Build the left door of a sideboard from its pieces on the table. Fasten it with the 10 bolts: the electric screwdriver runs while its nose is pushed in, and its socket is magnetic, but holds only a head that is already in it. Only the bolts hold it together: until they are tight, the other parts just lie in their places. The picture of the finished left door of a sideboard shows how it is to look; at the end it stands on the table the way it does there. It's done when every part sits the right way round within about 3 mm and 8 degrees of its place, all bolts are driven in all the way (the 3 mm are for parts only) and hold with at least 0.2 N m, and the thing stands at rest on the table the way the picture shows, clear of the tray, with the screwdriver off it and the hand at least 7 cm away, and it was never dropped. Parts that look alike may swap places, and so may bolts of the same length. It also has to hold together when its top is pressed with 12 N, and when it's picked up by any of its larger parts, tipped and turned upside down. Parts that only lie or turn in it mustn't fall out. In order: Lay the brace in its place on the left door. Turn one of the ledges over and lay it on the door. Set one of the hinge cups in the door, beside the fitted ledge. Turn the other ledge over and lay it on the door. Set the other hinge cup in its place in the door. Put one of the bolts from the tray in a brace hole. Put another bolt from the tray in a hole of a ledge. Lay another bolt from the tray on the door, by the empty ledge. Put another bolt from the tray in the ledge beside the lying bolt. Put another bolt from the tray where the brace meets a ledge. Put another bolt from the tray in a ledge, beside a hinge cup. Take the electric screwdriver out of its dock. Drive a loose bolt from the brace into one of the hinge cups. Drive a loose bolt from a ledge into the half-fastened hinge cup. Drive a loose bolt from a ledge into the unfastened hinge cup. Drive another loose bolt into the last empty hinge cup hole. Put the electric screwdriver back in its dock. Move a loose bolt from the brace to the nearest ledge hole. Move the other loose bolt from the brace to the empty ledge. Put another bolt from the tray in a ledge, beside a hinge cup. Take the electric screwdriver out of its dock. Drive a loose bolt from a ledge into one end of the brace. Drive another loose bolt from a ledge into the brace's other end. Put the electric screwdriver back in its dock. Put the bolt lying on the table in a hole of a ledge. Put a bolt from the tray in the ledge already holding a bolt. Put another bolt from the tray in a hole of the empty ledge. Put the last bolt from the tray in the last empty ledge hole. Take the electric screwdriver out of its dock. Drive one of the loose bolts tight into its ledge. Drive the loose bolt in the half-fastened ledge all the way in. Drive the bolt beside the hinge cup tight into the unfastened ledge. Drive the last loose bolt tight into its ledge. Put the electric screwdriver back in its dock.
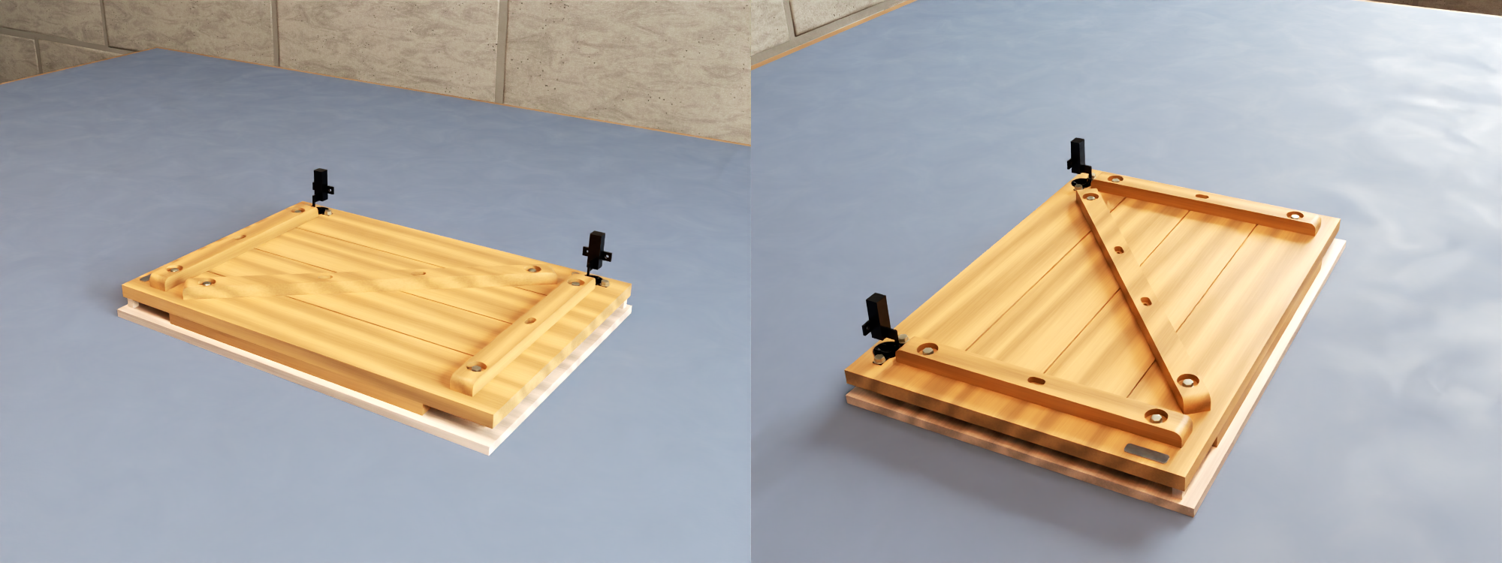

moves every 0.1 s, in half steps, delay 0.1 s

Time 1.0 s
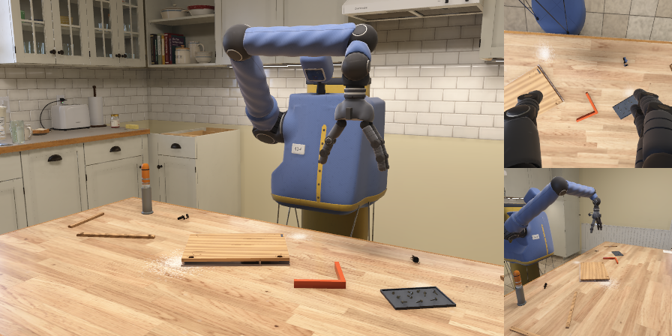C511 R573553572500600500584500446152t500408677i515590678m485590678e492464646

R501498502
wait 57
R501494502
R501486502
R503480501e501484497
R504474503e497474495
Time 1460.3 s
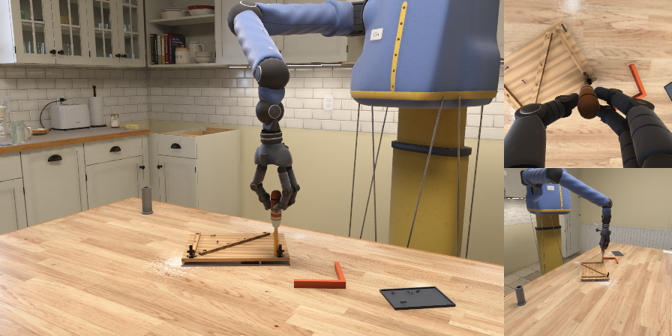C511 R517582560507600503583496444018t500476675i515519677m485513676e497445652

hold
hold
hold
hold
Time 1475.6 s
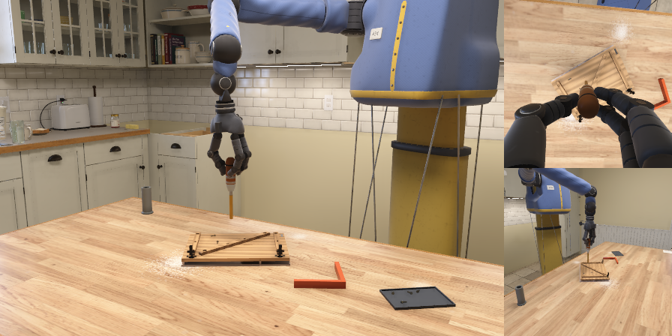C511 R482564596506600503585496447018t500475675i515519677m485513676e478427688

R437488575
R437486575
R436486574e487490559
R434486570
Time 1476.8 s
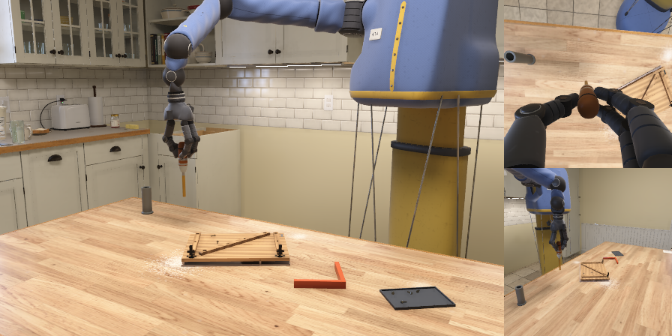C511 R438558645507600503585496447018t500475675i515519677m485513676e470419730

R441488571
R440490572
R438488568
R437486567
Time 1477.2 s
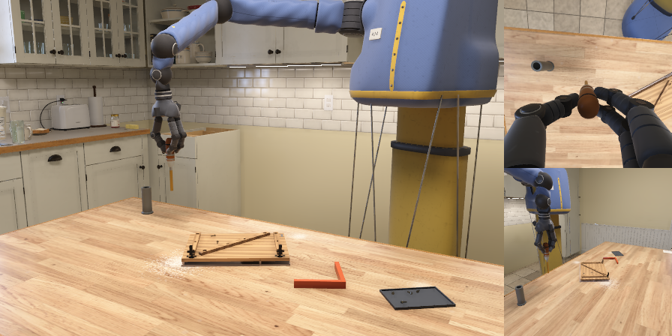C511 R424556661507600503585496447018t500476675i515519677m485513676e470422741

R435486568e502500517
R436488571
R438490571
R442488566e498522514
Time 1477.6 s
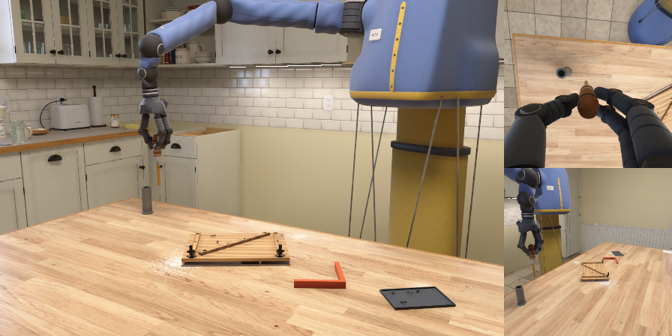C511 R409555677507600503584496447018t500476675i515519677m485513676e470421748

R451490556
R462494546
R473496532
R480496525
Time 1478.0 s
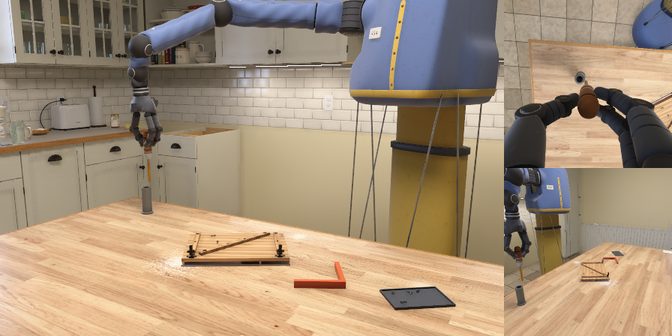C511 R398554689507600503585496447018t500476675i515519677m485513676e470424751

R486502517
R495512509
R499510504
hold
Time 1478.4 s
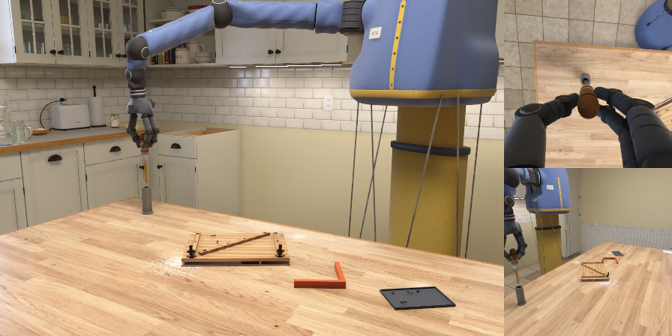C511 R395556692507600503585496447018t500476675i515519677m485513676e470425751

hold
R506494499
hold
hold
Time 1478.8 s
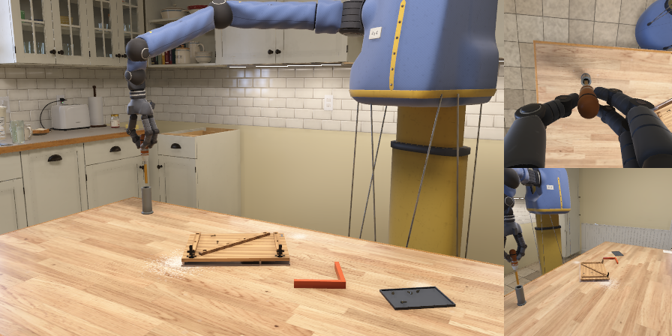C511 R395557692506600503585497447018t500476675i515519677m485513676e470426751

hold
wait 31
R504508498499500502500
R504522498
R503538500
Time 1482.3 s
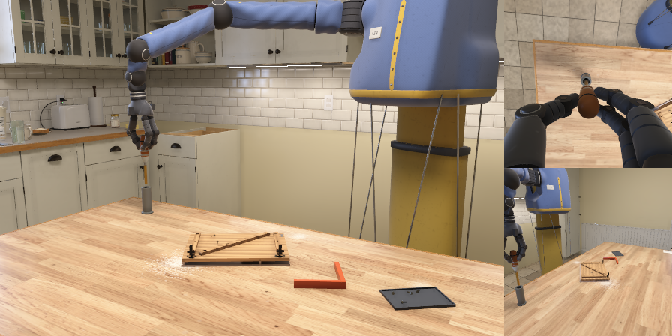C511 R395559692506600503585497447018t500476675i515519677m485513676e470426751

R503548497
R504556498
R503554500
R503554500
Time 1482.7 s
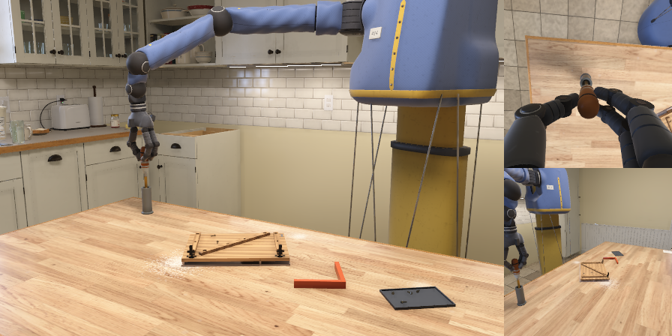C511 R394571692506600503585496447018t500476675i515519677m485513676e470433748

R500550500
R501542498
R504532498
R504514498
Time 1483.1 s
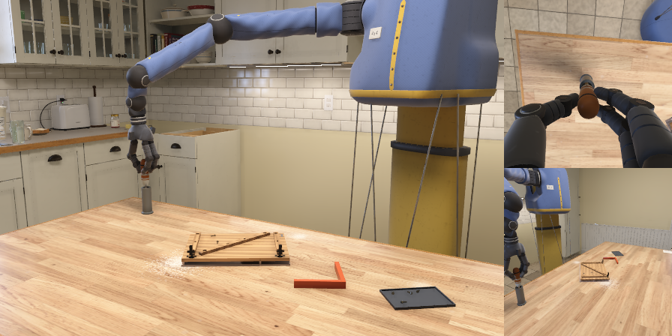C511 R394582691506600503585496447018t500476675i515519677m485513676e470442744

hold
hold
hold
hold
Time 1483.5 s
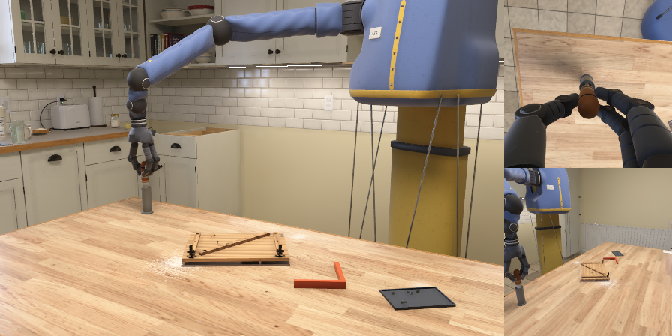C511 R394584691506600503585497447018t500476675i515519677m485513676e470443744

hold
hold
R504500501
R504504501
R503506500
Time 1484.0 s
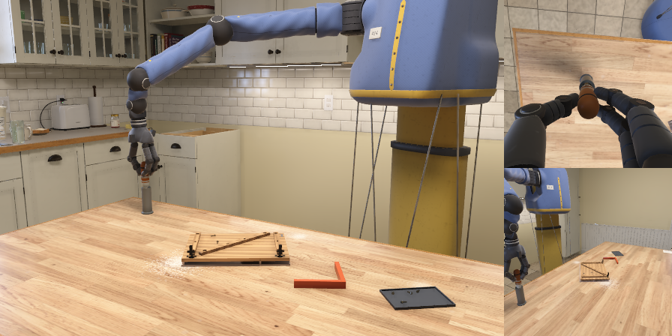C511 R394584692506600503585497447018t500476675i515519677m485513676e470444744

R504504498
R506506499e501512480
R504508501
R503494500
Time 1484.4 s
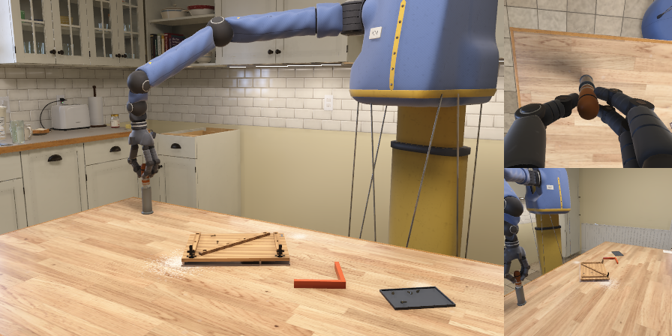C511 R394586692506600503585497447018t500476675i515519676m485512676e470444743

Rm500494498
hold
hold
hold
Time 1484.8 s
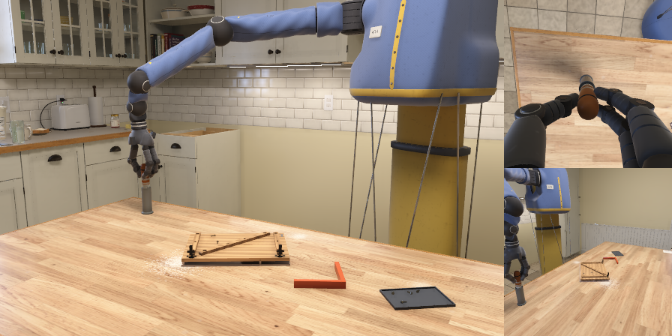C511 R394586692506600503585497447018t500475675i515519676m485513676e470444743

Rm500493497
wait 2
R503496500t500517494i500480492m500494498
Rt500507498i500491497m500498499
Rt500499500i500501500m500501500
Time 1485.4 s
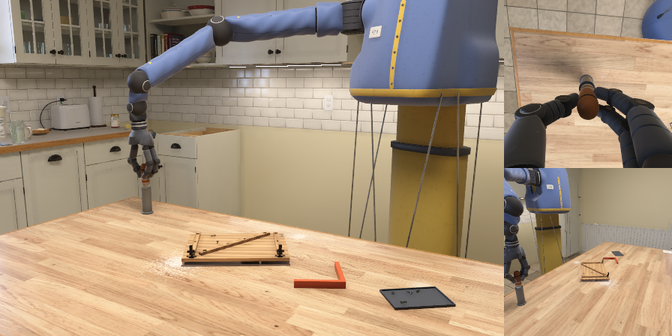C511 R394586692506600503585497447018t500475675i515519676m485513676e470444743

Rt500498500i500502500m500502500
Rt500497500i500503500m500503500
Rt500497500i500503500m500504500
Rt500489501i500513501m500520501
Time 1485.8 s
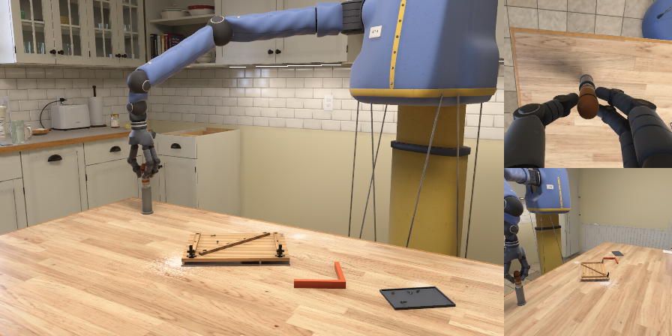C511 R394586692506600503585497447022t500473675i515521677m485514676e470444743

Rt500480501i500524501m500530501
Ri500521501m500526501
Rt500491500i500513500
hold
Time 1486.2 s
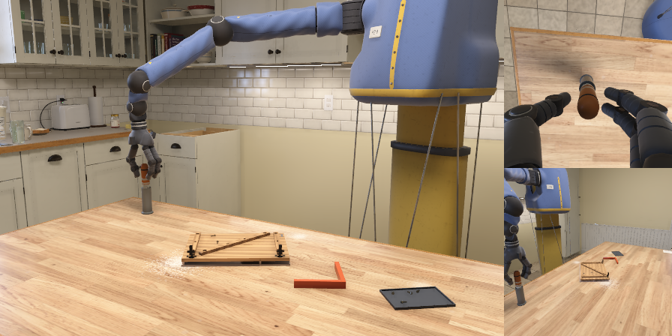C511 R394586692506600503585497447062t500456676i515541678m485540677e470444743

hold
hold
Rt500499500
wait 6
R504490501
R504476501
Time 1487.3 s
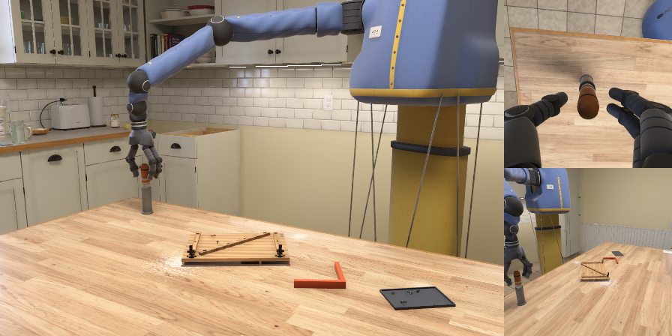C511 R394586692506600503585497447070t500453676i515546678m485545677e470444743

R504458501
R504440501
R504430501
R506428499
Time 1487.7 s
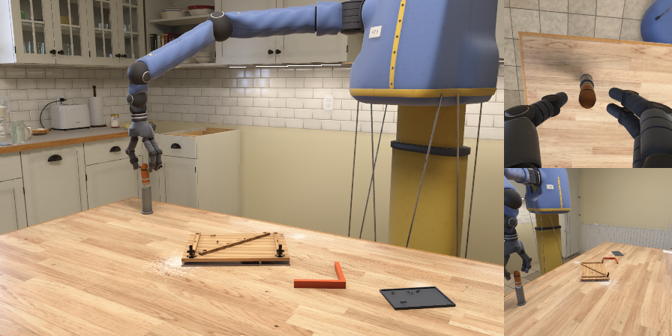C511 R394578692505600503585497447070t500453676i515546678m485545677e470439747

R505436497
R503450497
R503468497
hold
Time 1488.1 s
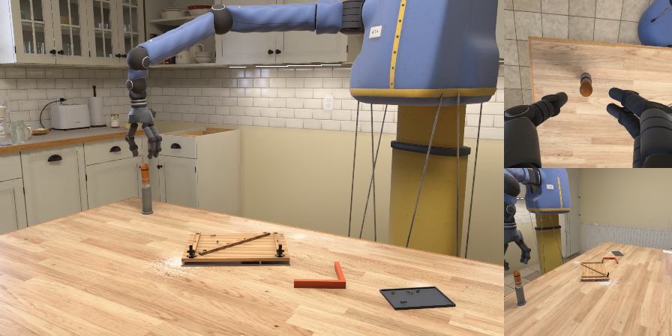C511 R395565692505600503585497447070t500453676i515546678m485545677e470432750

hold
hold
hold
hold
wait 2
